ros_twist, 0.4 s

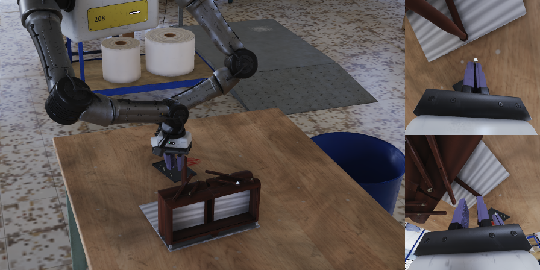R 385 18 198, 5 4 -100, -76 -65 -6, 20. L 220 108 87, 51 -9 -86, -64 -70 -31, 2. Base. Camera 1778 -906 1174, -71 52 -46, 58 81 2

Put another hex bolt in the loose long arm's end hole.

right_twist: {linear: {x: -0.054, y: -0.035, z: -0.027}, angular: {x: -0.08, y: 0.05, z: 1.08}}
right_gripper: {position: 0.020}
left_twist: {linear: {x: 0.099, y: -0.139, z: 0.062}, angular: {x: -0.87, y: -0.73, z: 0.51}}
left_gripper: {position: 0.003}
cmd_vel: {linear: {x: 0.000, y: 0.000}, angular: {z: 0.000}}
